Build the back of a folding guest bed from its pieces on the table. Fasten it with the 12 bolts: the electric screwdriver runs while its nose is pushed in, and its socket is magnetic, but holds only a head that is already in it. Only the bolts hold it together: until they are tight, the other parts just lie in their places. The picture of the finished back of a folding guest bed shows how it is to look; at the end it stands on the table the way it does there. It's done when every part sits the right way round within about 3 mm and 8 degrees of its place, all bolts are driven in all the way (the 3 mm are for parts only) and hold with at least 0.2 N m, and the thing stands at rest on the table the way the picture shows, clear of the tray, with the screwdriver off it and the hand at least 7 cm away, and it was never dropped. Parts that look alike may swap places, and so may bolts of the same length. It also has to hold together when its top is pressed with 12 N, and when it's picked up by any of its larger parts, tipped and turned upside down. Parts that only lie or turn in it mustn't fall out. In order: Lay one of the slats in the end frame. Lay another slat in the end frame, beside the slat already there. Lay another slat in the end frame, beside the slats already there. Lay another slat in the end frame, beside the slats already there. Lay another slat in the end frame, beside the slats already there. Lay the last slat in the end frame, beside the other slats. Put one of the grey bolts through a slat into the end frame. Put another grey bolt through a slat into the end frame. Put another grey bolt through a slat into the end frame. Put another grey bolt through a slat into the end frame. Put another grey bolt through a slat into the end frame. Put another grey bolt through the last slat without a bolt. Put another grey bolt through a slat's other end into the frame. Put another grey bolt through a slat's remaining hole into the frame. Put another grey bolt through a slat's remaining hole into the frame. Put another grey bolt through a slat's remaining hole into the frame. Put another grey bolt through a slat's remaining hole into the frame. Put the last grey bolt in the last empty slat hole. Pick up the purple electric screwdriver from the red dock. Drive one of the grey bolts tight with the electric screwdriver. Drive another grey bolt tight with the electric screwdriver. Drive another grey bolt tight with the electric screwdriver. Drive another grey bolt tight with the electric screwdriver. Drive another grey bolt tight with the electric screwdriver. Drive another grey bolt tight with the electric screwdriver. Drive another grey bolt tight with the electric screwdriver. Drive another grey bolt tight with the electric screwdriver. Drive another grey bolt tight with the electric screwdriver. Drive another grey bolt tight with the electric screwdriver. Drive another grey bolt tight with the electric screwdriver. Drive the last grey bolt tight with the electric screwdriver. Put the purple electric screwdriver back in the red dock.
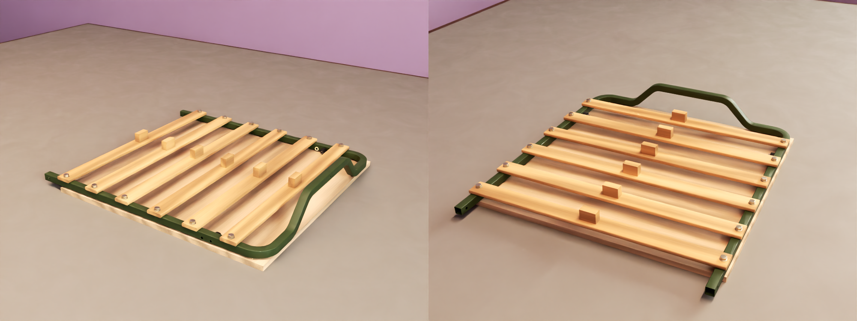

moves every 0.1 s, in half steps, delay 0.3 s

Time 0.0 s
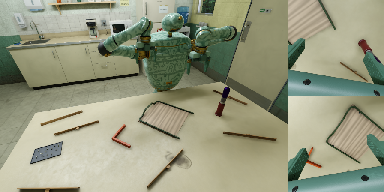C534 R501581474499600501597501525110e437557478 L581593456500600499597500525110e639545499

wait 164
B500500499
B500497492
B500492478
R496500501 B500487463
B501482450
R496500501 L497498503 B501479441
L498498502 B500477434
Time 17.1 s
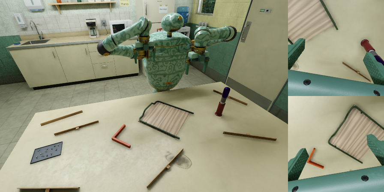C534 R495581476498600501598501520110e428557485 L574593454500600499598500520110e631545492

B500475432
B500476433
B500478438
B500481447
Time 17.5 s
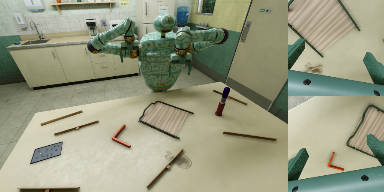C534 R469581484499600502600501502110e404557506 L543593448500600499600500502110e605545474

B500485459
B500491474
B500496488
B502496489
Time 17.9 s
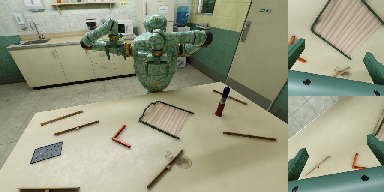C534 R446581497499600502599501484110e388558528 L512593448500600499599500484110e581545463

B504493478
B506488463
B508484450
B509481440
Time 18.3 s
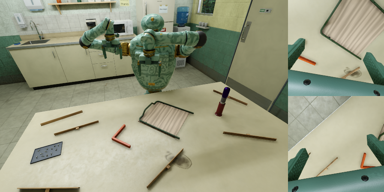C534 R441581501499600502598501479110e383557535 L504593448500600499598500479110e573545460

B510479434
B511478432
B510479434
B509481440
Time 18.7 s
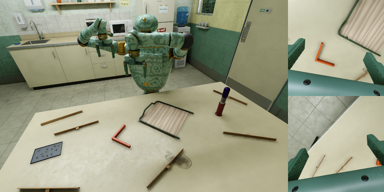C534 R422581513499600502593501463110e371557557 L476593451500600499593500463110e544545450

B508484450
B506488464
B503493480
hold
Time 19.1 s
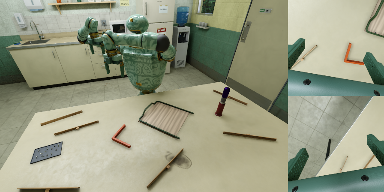C534 R404581531500600502584501446110e363558583 L445593460500600499584500446110e513545446

hold
hold
hold
hold
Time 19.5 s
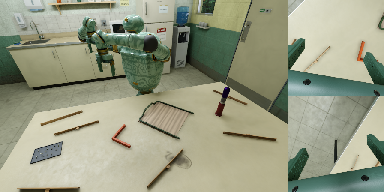C534 R400581536500600502581501442110e362558588 L437593463500600499581500442110e507545446

hold
hold
hold
hold
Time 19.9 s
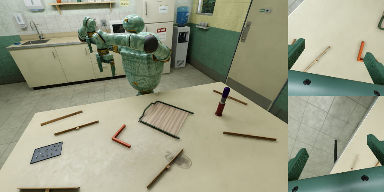C534 R400581536500600502581501442110e362557588 L437593463500600499581500442110e507545446

hold
L502500500500500500460
L510504490498500500500
L521512477496502499500
L537522457493504497500
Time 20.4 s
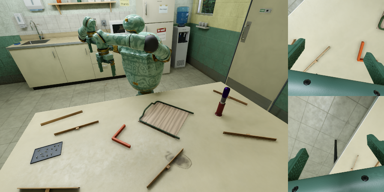C534 R400581536500600502581501442110e362557588 L438593463500600499581500442093e508545446

L552532441491504496500
L562534430491504496500
L566534428489504496500
L565534426488504494500
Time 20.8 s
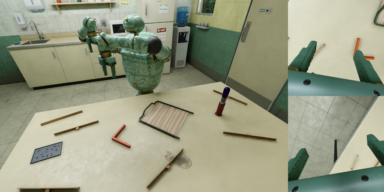C534 R400581536500600502581501442110e362558588 L445598454501600494580496440070e515548442

L565532426488506494500
L565534426488506494500e562540482
L569534427488504494500
L572534428488504494500
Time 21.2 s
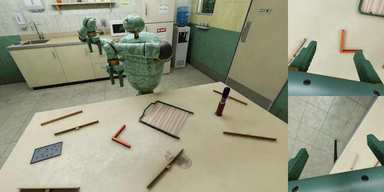C534 R400581536500600502581501442110e362558588 L459606437504599486577488438070e529554437

L570532431489504496500
L568534431489504496500
L566532428488506494500
L565532426488506494500
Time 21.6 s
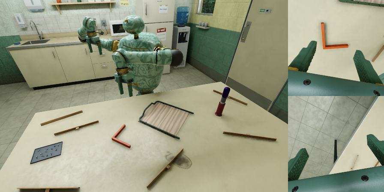C534 R400581536500600502581501442110e362558588 L475614421506597478575481436070e543563434

L565534426487504495500
L563536426487504497500
L563536426489504496500
L565536426489504496500
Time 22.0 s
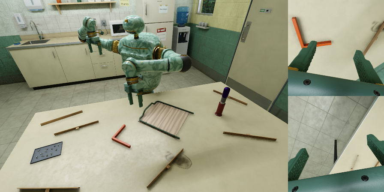C534 R400581536500600502581501442110e362558588 L489621404509595470571473435070e555571435

L565536426487506495500
L565534426487506495500
L566532428487504497500
L566532428487504497500
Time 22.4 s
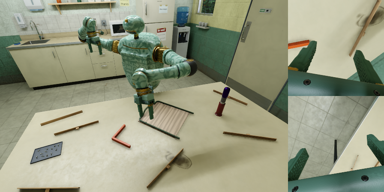C534 R400581536500600502581501442110e362558588 L504630388511592462567465435070e564578438

L564530428489504496500
L548522442491504498500
L530514462494504499500
L512506481
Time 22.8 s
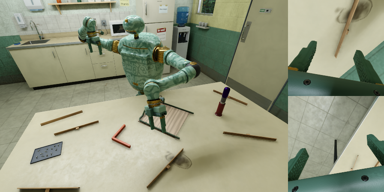C534 R400581536500600502581501442110e362558588 L518637371513588454564457436070e569583440

hold
L500498500498500500500
L500498500
hold
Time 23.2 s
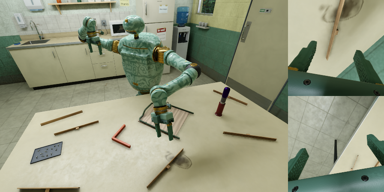C534 R400581536500600502581501442110e362558588 L522640366513587452563455436070e569584440

hold
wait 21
L502500502500500500495
L508510500503500503500
L520526499506500507495
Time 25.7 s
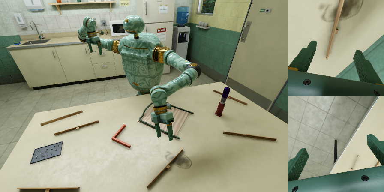C534 R400581536500600502581501442110e362558588 L522639366512586451563455436070e569584440

L538544497510500510500e517504512
L551558499516502515495
L555564500516502517500
L555568498517502519495
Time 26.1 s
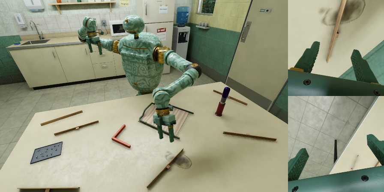C534 R400581536500600502581501442110e362558588 L527645365509589456565461434060e572585442

L548564495519502518500
L538558497519502518495
L521550501516502517500
L507542505516502517495
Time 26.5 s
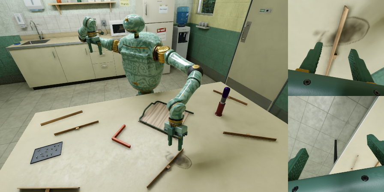C534 R400581536500600502581501442110e362557588 L539660365496595469568480429050e574589444

L499530504513500513500
L499518504508500508495
L498508502505500505500
L500502502502500502495
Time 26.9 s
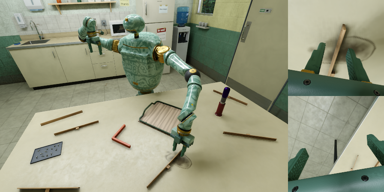C534 R400581536500600502581501442110e362557588 L541670365484597481568497427040e569594442

hold
L502498500500500500495
hold
L500498500500500500495
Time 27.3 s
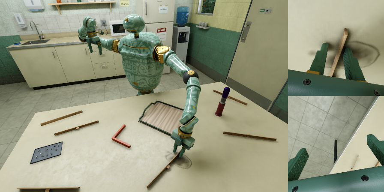C534 R400581536500600502581501442110e362557588 L541671366482597483568500427030e568595442

hold
L500498502500500500495
hold
L500500500500500500495
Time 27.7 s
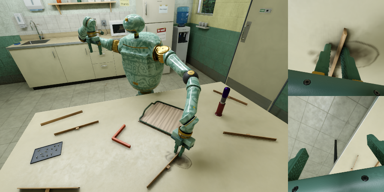C534 R400581536500600502581501442110e362557588 L541671365482597483568500427020e568595441

L500500500
L500498502500500500497
L500498502
L500498500500500500497
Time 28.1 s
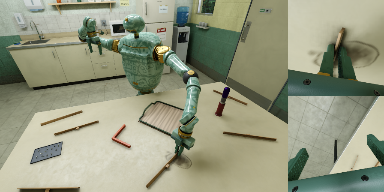C534 R400581536500600502581501442110e362557588 L541671365482597484568501427010e568595441

hold
hold
L500500502500500500505
hold
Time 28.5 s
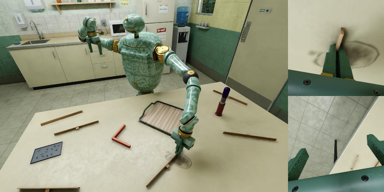C534 R400581536500600502581501442110e362557588 L541671365482597484568501427004e568595441

hold
L500498500
hold
hold
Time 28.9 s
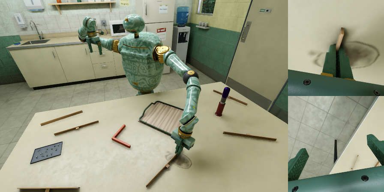C534 R400581536500600502581501442110e362557588 L541671366482597484568501427004e568595442

hold
R500500502500500500460
R500500502500500500460 L502490500
R500498500500500500460 L500478502
L495458505498502500500
L483444508496508501500
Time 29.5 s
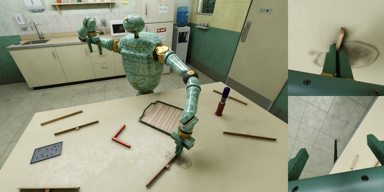C534 R400581536500600502581501442110e362557588 L541670365482597484568501427004e568595441

R500500502500500500460 L466448520492520502500
R500500502500500500464 L442462536486534503500
L426474546482544504500e533482517
L415478552482548504500
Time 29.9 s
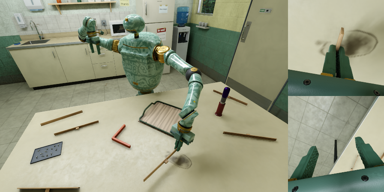C534 R400581536500600502581501442068e362557588 L537660368480596481562498422004e574590444

L412478557481550504500
L413480561481552504500
L413480561481554504500
R500500498 L413482559481554504500
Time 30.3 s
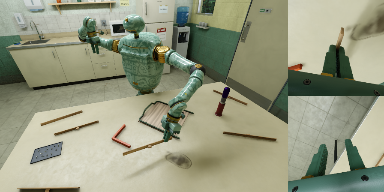C534 R400581536500600502581501442033e362557588 L519655379470593476532486406004e580587447

R503510487501506496500e499500496 L413482559481552504500
R508522473502512489500 L413484559481550504500
R514536452504520481500 L413482559481552506500
R517550432506526472500 L413478559481552506500e478500486
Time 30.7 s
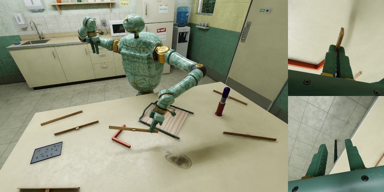C534 R400582534501600503580500440033e362557587 L500651392458588477493472404004e580588447

R519558422507530468500 L413474561481550504500
R519560422507534466500 L415472560481550504500
R519560422507534466500 L415476560479552505500
R519558420507534468500 L414480563481552504500
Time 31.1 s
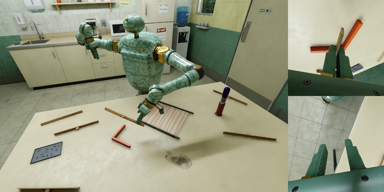C534 R404592521521598505567490426033e359566577 L481646405447583483459457419004e575589444

R520558417507534468500 L412482565481550504500
R524556415505534468500 L412480565481550504500e443506476
R524554415505534466500 L415480567481552504500
R522554417505534466500 L417478566481552504500
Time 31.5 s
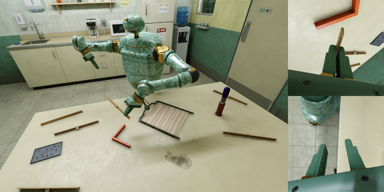C534 R408605503546589503542481411033e360579566 L462642419440580493434445449004e565591439

R520556417505534468500 L419480566481550504500
R520558417507534468500 L422480563479550507500
R524556427504528472500 L429482557481546506500
R532554443502522481500 L437484549484538504500
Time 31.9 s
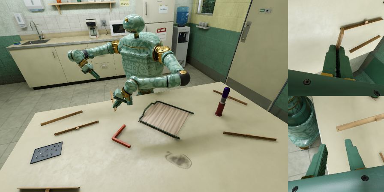C534 R413617484566575493513480403033e363594557 L443638433437578505422438487004e550593435

R537546465502514489500 L461488536490524502500
R541536480 L484494518496512501500
R533524490 L495498507
R518512496
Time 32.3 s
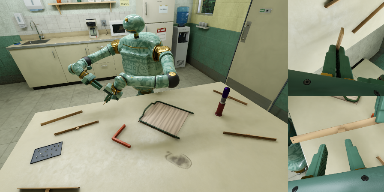C534 R419629471575564485494483402033e369605551 L430634444438577514425436517004e536594434

R508502498
hold
hold
hold
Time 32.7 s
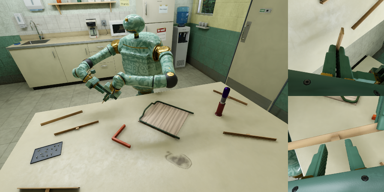C534 R424633470575564484494483402033e370608550 L429634445438577515425436518004e535594434

hold
B498501505
B492505516
B485509531
R507496503 B478513546
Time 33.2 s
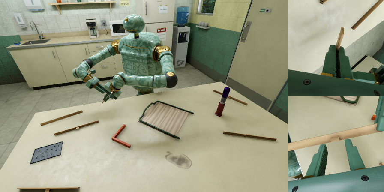C534 R425633469575564484494482402033e371608549 L430635444438577515425437518004e537594434

B472516557
B468517564
B466518567
B467518566
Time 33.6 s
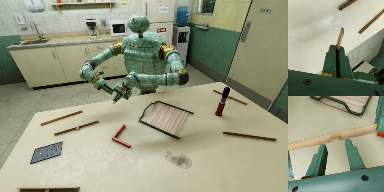C534 R448633465577564494507483402033e383608537 L456635441437577507423436508004e563594445

B470517562
B474514553
B480511540
B488508525
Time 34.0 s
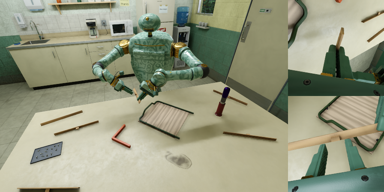C534 R483633465576564510527483405033e405607522 L496634443436577494423436492004e600594468

B495504512
B496505511
B493510523
B489517538
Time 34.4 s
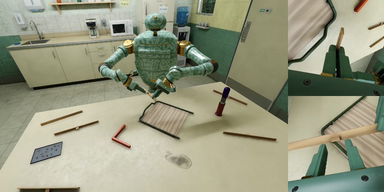C534 R498633467575564516535482408033e416607517 L513634446437577488424436486004e614594480

B485523551
B482527561
B480529567
B479530569
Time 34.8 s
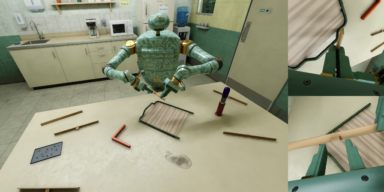C534 R519633467573564524545482412033e431608509 L536634448439577482426436477004e633594493

B479529567
B481527560
B484523551
B488517539
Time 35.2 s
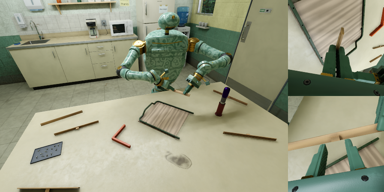C534 R557633475566564539562483424033e463607498 L578634460444577469433436463004e663594524

B493510524
hold
hold
hold
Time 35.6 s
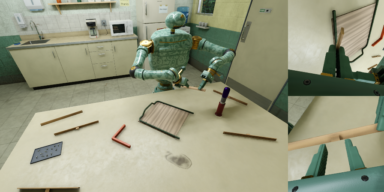C534 R578633484561564547571483432033e482607495 L601634471448577463438436455004e678594545

hold
hold
hold
hold
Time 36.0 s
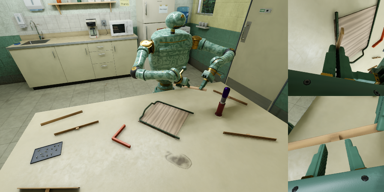C534 R578633484561564547571482432033e482607495 L601634471448577463438436455004e678594545

hold
hold
hold
hold
hold
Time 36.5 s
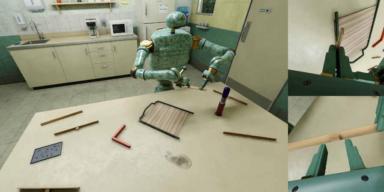C534 R578633484561564547571482432033e482608495 L601634471448577463437436455004e678594545

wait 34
R500500502
R506504509
R514510515
R519516518
R519520518
R513516513500500498500
R508508508
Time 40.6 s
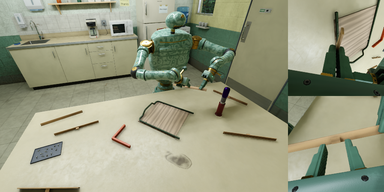C534 R580634486561564547571482432033e484609495 L601634471448577463437436455004e678594545

R505502503
hold
hold
R498500500500502500494
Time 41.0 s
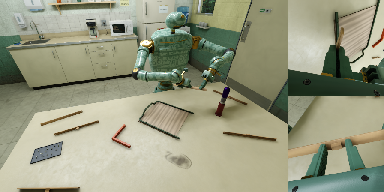C534 R583637488562563547571482432033e485611495 L601634471448577463437436455004e678594545

hold
hold
R500498502500500500494
hold
